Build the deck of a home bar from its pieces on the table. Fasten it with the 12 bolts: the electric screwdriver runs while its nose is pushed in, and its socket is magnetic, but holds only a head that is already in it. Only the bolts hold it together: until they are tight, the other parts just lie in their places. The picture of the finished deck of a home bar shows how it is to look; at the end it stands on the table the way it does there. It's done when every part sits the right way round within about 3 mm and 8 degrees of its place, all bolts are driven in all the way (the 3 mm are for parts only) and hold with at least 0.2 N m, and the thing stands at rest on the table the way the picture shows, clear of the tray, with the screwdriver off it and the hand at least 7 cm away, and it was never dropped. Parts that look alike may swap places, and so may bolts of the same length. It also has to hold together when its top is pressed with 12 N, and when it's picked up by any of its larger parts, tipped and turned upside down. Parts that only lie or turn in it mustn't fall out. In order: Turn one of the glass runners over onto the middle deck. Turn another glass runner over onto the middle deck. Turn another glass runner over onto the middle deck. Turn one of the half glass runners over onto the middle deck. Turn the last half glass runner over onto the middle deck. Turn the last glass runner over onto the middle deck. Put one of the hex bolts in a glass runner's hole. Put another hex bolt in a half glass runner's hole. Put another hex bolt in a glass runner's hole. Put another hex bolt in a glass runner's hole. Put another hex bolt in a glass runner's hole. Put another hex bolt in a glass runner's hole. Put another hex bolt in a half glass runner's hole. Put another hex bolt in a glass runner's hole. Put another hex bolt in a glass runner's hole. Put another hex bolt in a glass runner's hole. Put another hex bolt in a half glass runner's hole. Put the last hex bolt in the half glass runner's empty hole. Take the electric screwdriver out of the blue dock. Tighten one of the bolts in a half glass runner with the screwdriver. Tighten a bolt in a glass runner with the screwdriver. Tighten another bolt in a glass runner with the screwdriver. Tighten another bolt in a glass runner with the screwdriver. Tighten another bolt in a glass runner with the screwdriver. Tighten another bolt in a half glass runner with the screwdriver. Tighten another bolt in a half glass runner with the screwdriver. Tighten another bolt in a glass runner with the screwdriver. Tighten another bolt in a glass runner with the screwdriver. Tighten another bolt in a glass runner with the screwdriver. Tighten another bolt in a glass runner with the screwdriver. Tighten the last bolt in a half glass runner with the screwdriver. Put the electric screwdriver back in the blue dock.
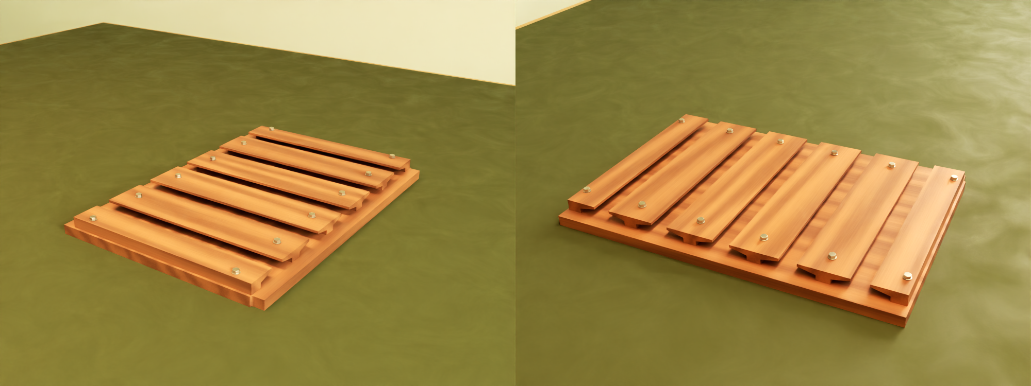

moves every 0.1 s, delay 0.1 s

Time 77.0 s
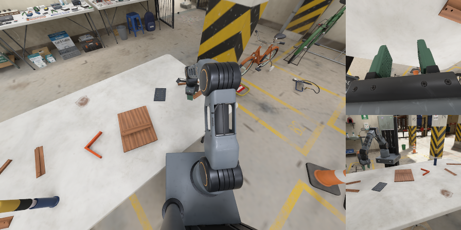C557 R532656385511599495538500593048e532561315

R498500500 B504500420
R494499499500499500500 B504500425
R491500500500498500500 B503500431
R488500500500498500500 B503500437
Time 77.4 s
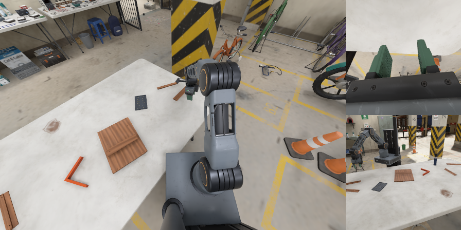C557 R530656385511599495537500593048e532561315

R487500499500497500500 B503500445
R484500498500497500500 B503500452
R483500498500497500500 B502500462
R481499497500496500500 B501500471
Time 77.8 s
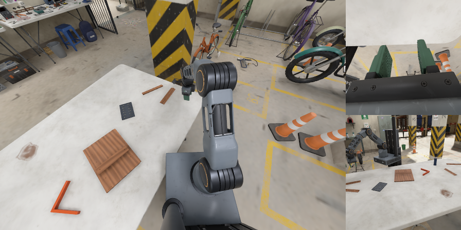C557 R524656384512599495533500594048e530562315

R480500497500496500500 B501500480
R479500497500496500500 B501500489
R480500497500496500500 B498500494
R486500497500497500500 B489500489
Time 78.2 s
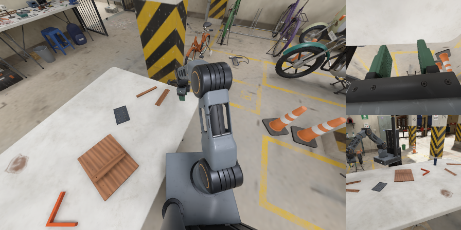C557 R517656383512599496529500596048e528562314

R499499499 B476500477
R514499501501502500500 B464501463
R524499503501505500500 B453502451
R528500503500506500500 B445503442
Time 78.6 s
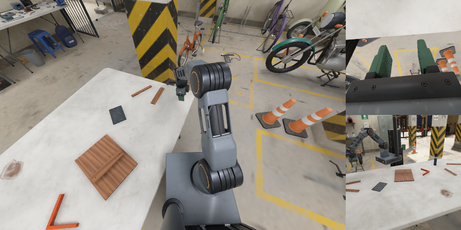C557 R517656383512599497528500596048e526561316

R525499502500505501500 B439503438
R520500501500504500500 B434504434
R515499501 B433504431
R510500501500501500500 B433504431
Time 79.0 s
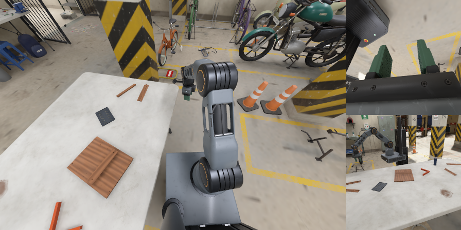C557 R527656384512599496534500594048e529561318

R503500501 B438504437
R495501500 B442503441
R489499499500498500500 B451502451
R482500499500497500500 B461502462
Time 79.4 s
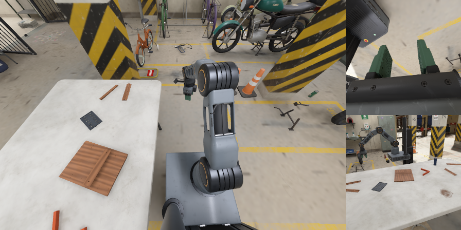C557 R527656384511599496535500594048e531561318

R477500498500496499500 B474501472
R474501498500495499500 B486501485
R471501497500494500500 B493501498
R472501496500495500500 B490500504
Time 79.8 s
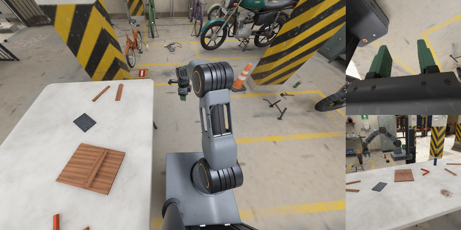C557 R518656383512599497528500596048e528561315

R478500495500496500500 B481500508
R483499495500497500500 B470500512
R488499497500497501500 B460500516
R489499497500497501500 B452499521
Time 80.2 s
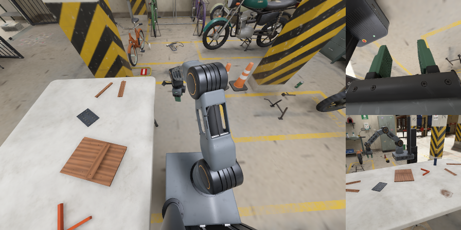C557 R509656381512599497523500597048e524562315

R490499497500498500500 B445499525
R491500497500498500500 B438499526
R494500498 B433499527
R495499498 B430498529
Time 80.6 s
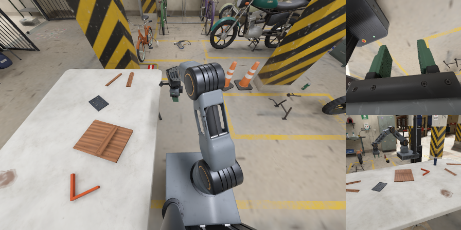C557 R505656381512599497520500598048e523562317

R495500499500499500500 B428498531
B429498529
R501500500500500500500 B430498528
R503500501 B433498527
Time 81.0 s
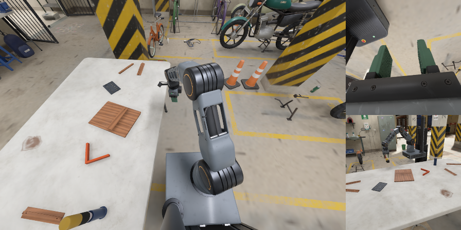C557 R504656380512599498519500598048e522562317

R503500501 B438498524
R505500502500501500500 B444498521
R506500502 B452499518
R508500502500502500500 B461499514
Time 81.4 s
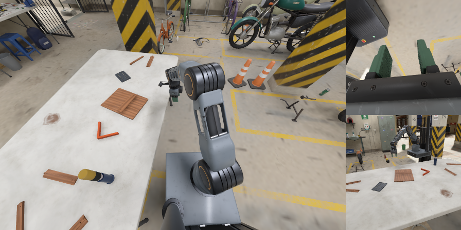C557 R505656381512599498519500598048e522562313

R509501503 B470499510
R508501503500502500500 B480499507
R509500502500502500500 B491500502
R508500503 B497500506
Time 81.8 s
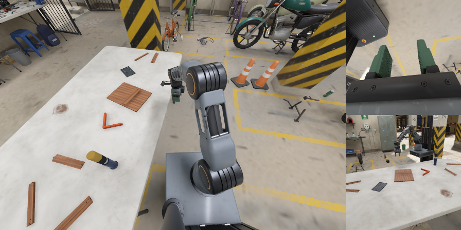C557 R508656382512599498522500598048e524562314

R500500501 B497500518
R485500496500497500500 B494499535
R473500492500494500500 B491499550
R468500492500493500500 B488499561
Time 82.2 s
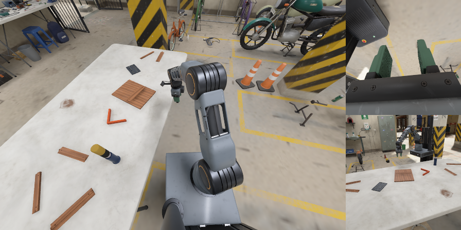C557 R506656381512599498520500598048e525562314

R471499492500494500500 B487499569
R477499492500495500500 B486499574
R485500494500497500500 B486499574
R493500497 B486499571
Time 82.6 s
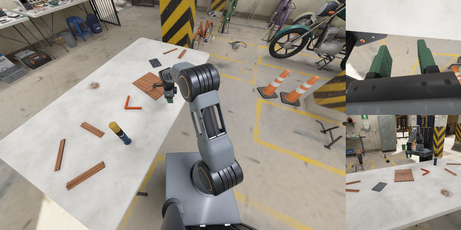C557 R495656378512599498512500599048e520562313

R501500500 B487499564
R508500503500501500500 B489499555
R517500505500503500500 B492499541
R524500508500505500500 B495499527
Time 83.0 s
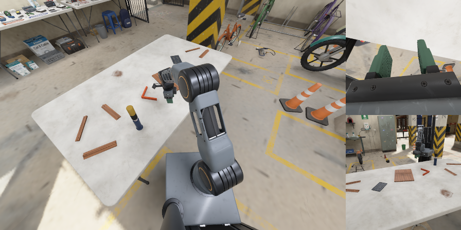C557 R496656378512599499513500599048e519562312

R530500509500507500500 B498499512
R529500508500506500500 B504499509
R518501505500504500500 B511500518
R499501501500500500500 B520500534
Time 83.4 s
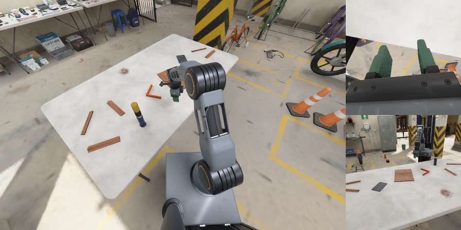C557 R507656381512599498521500598048e523562313

R481500496500496500500 B528501549
R473500494500494500500 B534501561
R472500492500494500500 B538502571
R476500492500495500500 B543503578
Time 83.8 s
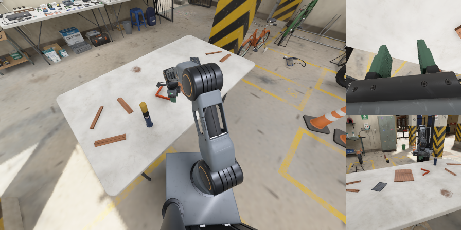C557 R500656379512599498516500599048e522562311

R481500494500496500500 B545503581
R487500496500497500500 B547504582
R493500497 B545504579
R498500499 B543503576
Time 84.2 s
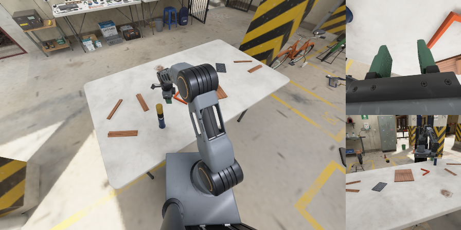C557 R493656377512599499511500599048e519562309

R505501502500501500500 B539503566
R512500504500502500500 B534502558
R516499505500503500500 B528502548
R520499506500505500500 B519501533
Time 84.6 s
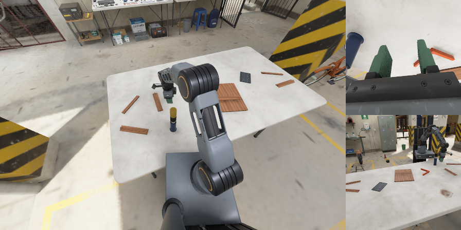C557 R496656378512599499512500599048e519562310

R526499507500506500500 B511501518
R530500508500507500500
R529500507500506500500
R522500505500505500500
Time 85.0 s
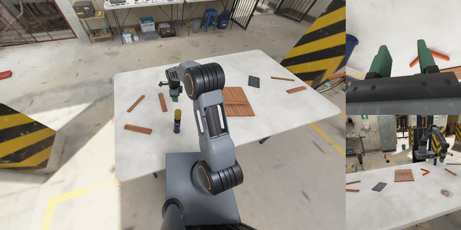C557 R507656381512599497521500598048e522562313

R512500503
R504500501
hold
hold
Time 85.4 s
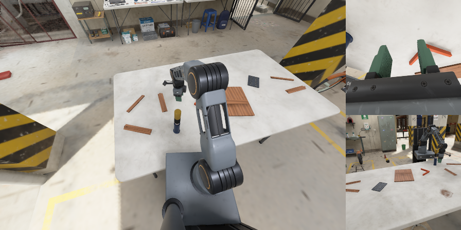C557 R511656382512599497524500597048e525562314

hold
hold
hold
B500500500
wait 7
B502500500
B511500500
B526500499
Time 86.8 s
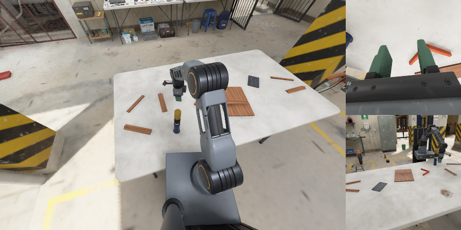C557 R511656382512599497524500597048e525562314

R501501502 B541500498
R503501503 B548500496
R503500501500501500500 B547500496
B538500497
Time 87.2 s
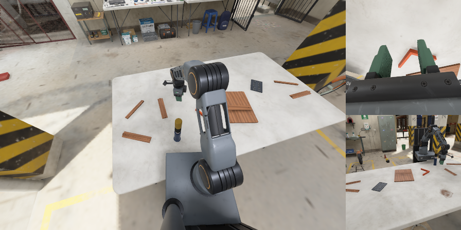C557 R512656382512599497524500597048e525562311

R500500499500500500500 B522500498
hold
R499498497
R497499498
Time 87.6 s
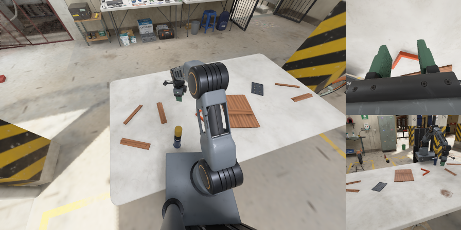C557 R512656382512599497524500597048e525562314

R496501500500499500500
hold
hold
hold
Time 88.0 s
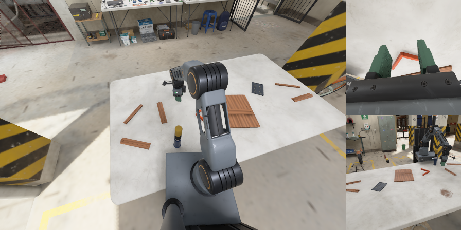C557 R511656382512599497523500597048e525562314

R501500500
hold
hold
hold
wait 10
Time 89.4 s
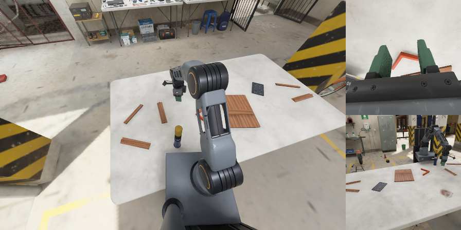C557 R511656382512599497523500597048e525562314

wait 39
R499499500500499500500
R497492498499496501500
R493485496497491503500
R491487495496486504500
R489494495495483505475
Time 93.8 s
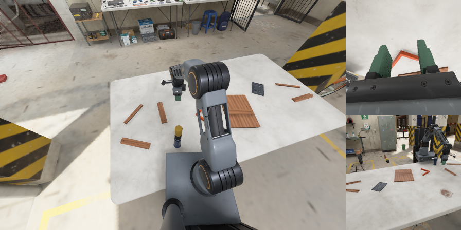C557 R509652381510599495515503599048e525560313

R487500494494482506500
R487502494494482506500
R488503494494482506500
R488503494494482506500
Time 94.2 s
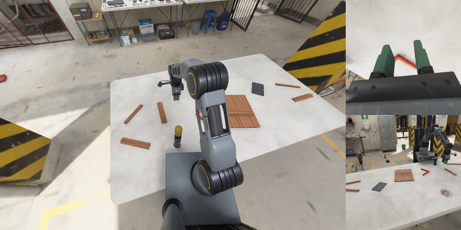C557 R504652378504599489489512599033e524561313

R489504494494481506500
R489505494494481506500
R489505495494482506500
R489506495494482505500
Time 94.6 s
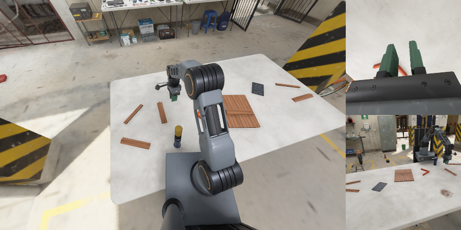C557 R499654376499598480461518591023e523563314

R490507495495482505500
R490506494495482506500
R490507494494482506500
R490507495494481506500
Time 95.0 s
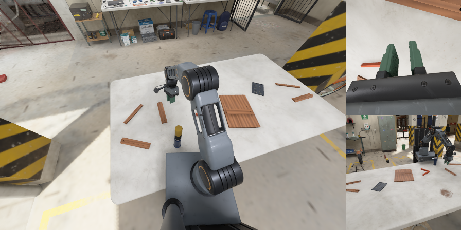C557 R495656374498596472438521575023e521567317

R490508495494482506500
R490508495494482506500
R490509496494482506500
R490509496495482505500
